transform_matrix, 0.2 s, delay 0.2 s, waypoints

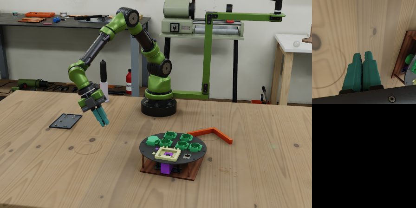R 371 -160 848, 9 49 -87, -18 86 47, 6. Camera 1726 242 1466, -92 -14 -36, -15 99 1
matrix: -0.980 -0.181 0.086 0.371 -0.116 0.864 0.490 -0.160 -0.163 0.470 -0.868 0.848; gripper: 0.006

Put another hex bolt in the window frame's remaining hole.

matrix: -0.972 0.206 0.112 0.407 0.229 0.742 0.630 -0.105 0.047 0.639 -0.768 0.857; gripper: 0.007
